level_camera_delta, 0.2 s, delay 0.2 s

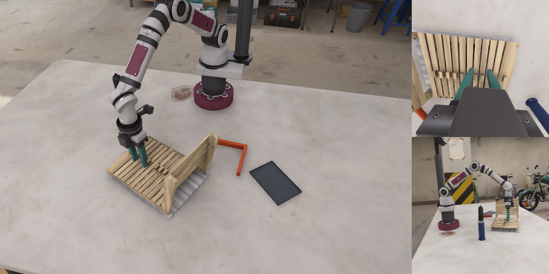R -214 698 602, 1 100 1, -81 0 59, 32. Camera 765, 0 70 71, 100 1 0

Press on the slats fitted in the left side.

R466503463500500500474
